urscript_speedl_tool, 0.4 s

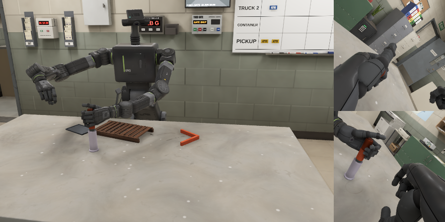R -566 411 1369, 24 95 -22, 57 -32 -76, 28, tips 16 17 107, 16 77 107, 7 43 74, -10 41 66, -21 39 60. L -417 428 1301, -100 0 10, 10 0 100, 0, tips 65 -95 79, 22 -59 89, 5 -52 83, -12 -52 83, -31 -64 87. Base. Camera 618, 0 31 95, 100 1 0

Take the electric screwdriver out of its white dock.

speedl(in_tool([0.000, 0.000, 0.000, 0.00, 0.00, 0.00]), a=5) # right
rq_move(180) # right
set_thumb([0.000, 0.000, 0.000]) # right
set_index([0.000, 0.000, 0.000]) # right
set_middle([0.000, 0.000, 0.000]) # right
set_ring([0.000, 0.000, 0.000]) # right
set_little([0.000, 0.000, 0.000]) # right
speedl(in_tool([0.001, -0.006, 0.002, 0.00, 0.00, 0.00]), a=5) # left
rq_move(255) # left
set_thumb([0.000, 0.000, 0.000]) # left
set_index([0.000, 0.008, -0.010]) # left
set_middle([0.000, 0.001, -0.004]) # left
set_ring([0.000, 0.005, -0.007]) # left
set_little([0.000, 0.010, -0.007]) # left
set_base([0.000, 0.000, 0.000])
